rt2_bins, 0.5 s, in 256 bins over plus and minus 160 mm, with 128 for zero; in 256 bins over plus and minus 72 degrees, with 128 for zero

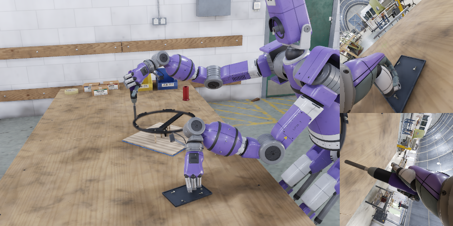R 794 -228 292, 91 -16 -39, 16 99 -4, 0, tips 66 96 79, 21 40 86, 5 32 75, -11 26 59. L 577 239 11, 0 0 -100, -20 -98 0, 0, tips 18 -39 106, 19 -51 108, 7 -45 63, -10 -43 56. Base. Camera 765 1236 646, -12 -94 -32, -99 14 -4

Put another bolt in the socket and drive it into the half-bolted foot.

0 128 128 128 128 128 128 255 128 128 128 128 128 128 128 128 128 128 128 128 128 128 132 128 128 128 255 128 128 129 128 129 128 128 128 127 128 128 128 128 128 128
